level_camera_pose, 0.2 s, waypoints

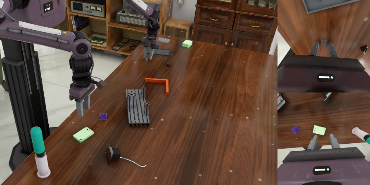R -189 700 942, 0 100 -1, -37 -1 -93, 41. L 97 853 1756, -12 97 -23, 89 0 -46, 32. Base. Camera 873, 2 54 84, 100 -4 0
R453675486500600499463499407041 L524713689488597477589500454032 B500500500

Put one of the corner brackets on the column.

R453675486499600499463499407041 L524713689489597477589500454000
